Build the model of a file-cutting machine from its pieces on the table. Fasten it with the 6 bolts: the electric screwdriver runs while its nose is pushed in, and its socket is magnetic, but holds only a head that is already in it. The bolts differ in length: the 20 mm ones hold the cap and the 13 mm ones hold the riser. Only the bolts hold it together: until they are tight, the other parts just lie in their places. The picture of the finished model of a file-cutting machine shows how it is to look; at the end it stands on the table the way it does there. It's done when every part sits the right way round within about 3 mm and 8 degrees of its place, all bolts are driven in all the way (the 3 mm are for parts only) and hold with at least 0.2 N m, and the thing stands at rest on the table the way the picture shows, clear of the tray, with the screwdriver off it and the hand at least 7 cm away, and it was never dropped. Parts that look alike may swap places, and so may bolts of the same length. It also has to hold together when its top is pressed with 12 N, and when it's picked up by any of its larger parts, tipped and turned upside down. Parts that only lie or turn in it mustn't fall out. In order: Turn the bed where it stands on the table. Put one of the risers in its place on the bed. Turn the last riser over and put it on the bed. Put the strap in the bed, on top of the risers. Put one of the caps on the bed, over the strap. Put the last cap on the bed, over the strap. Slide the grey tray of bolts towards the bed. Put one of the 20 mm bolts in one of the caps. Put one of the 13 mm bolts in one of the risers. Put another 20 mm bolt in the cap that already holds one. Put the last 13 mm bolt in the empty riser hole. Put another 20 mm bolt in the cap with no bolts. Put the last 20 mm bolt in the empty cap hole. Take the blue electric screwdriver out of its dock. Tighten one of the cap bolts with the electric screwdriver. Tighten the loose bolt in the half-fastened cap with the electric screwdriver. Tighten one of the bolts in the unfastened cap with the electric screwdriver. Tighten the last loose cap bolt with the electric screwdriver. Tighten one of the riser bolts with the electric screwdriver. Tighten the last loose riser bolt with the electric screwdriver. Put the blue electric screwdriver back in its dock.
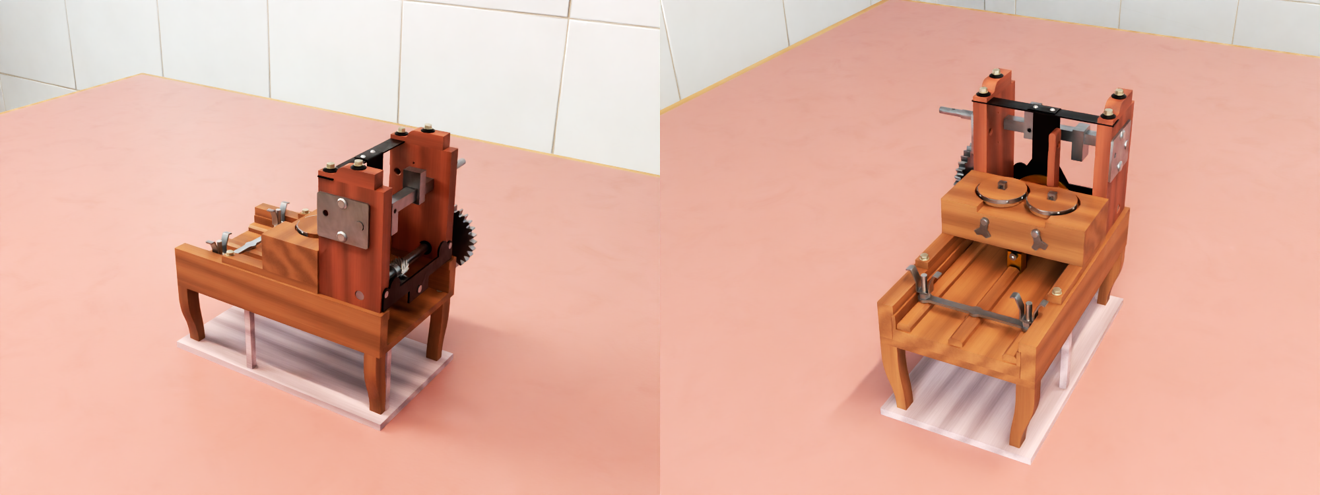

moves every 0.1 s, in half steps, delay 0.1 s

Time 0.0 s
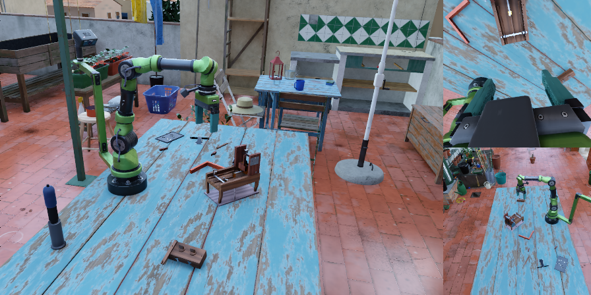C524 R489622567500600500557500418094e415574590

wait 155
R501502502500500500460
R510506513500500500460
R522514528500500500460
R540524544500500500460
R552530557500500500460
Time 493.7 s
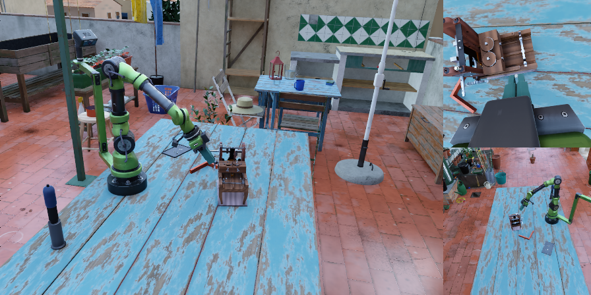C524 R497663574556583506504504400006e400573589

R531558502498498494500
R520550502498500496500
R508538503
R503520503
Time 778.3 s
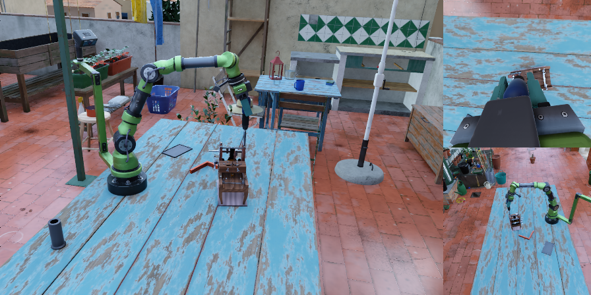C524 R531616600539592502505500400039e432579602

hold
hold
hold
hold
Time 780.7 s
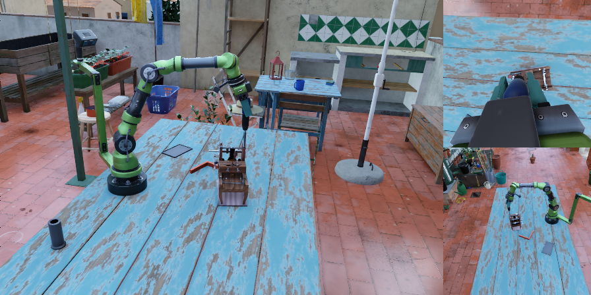C524 R531617600539592502505500400039e432579602

hold
hold
hold
hold
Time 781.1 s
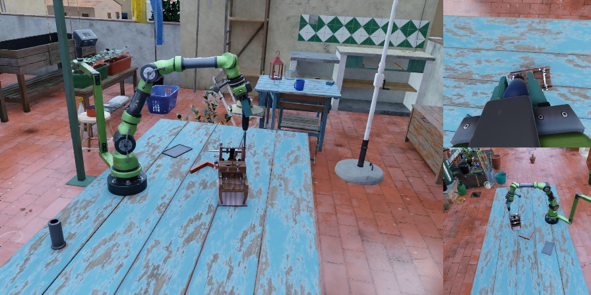C524 R531617600539592502505500400039e432579602

hold
hold
hold
hold
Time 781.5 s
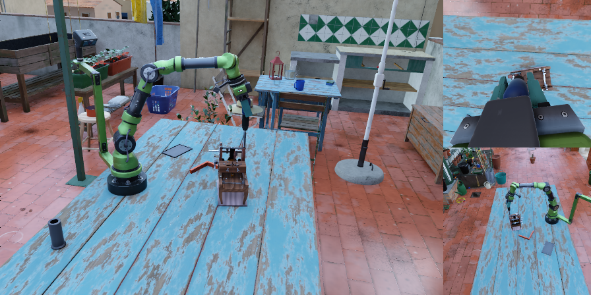C524 R531617600539592502505500400039e432579602

R501514502
hold
hold
hold
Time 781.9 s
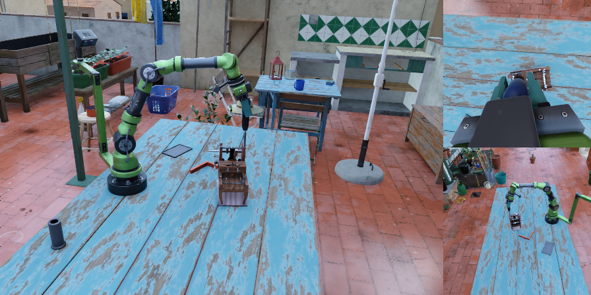C524 R531617600539592502506499400039e432579602

hold
Re501500487
hold
hold
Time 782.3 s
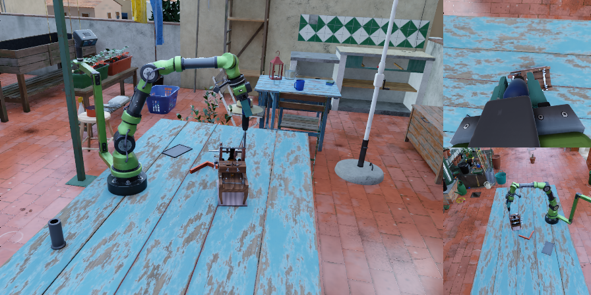C524 R531617600539592501505499400039e432579600

hold
hold
hold
hold
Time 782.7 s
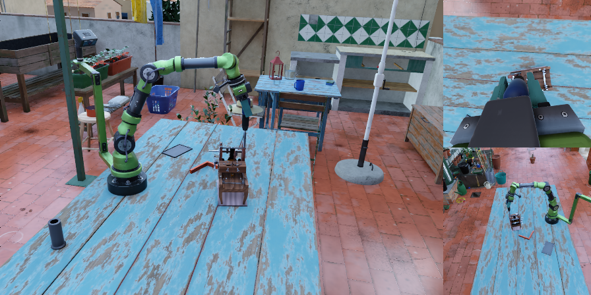C524 R531617600539592501505499400039e432579600

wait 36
R500508500
R499486498
R502476488500502500500
R505504461500510500500
R508536436501518502500
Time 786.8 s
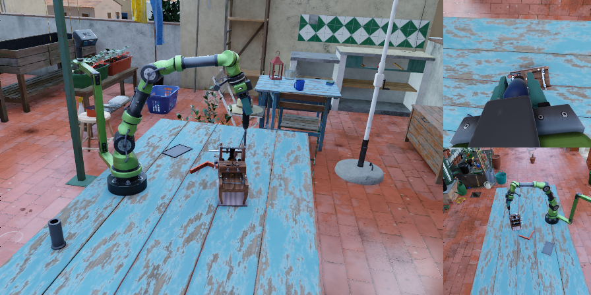C524 R531615598539592501504499400039e433579600

R508556425501522502500
R505558424501524502500
R505558433500524500500
R505550444500520500500
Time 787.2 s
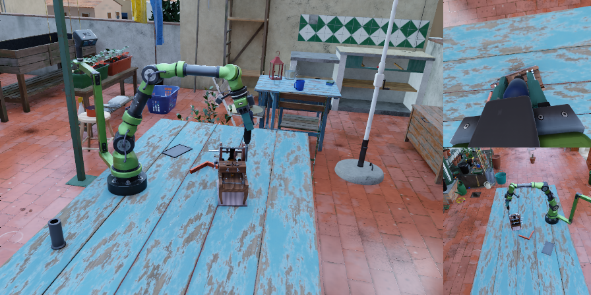C524 R533628581537593495486500401039e435580597

R503538464500510500500
R499524481500504500500
R500510494
hold
